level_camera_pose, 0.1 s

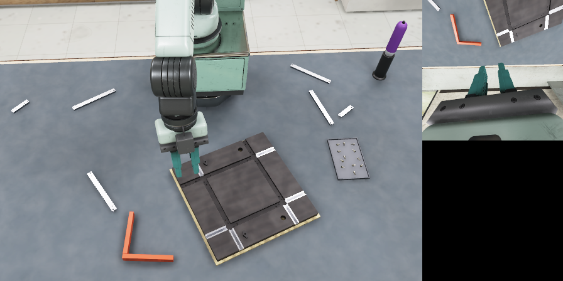R -51 749 469, 6 97 -24, 97 0 24, 26. Camera 1071, 0 81 58, 100 0 0
R487687367506597476597500524026

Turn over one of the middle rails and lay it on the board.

R474689365509595470596500529026
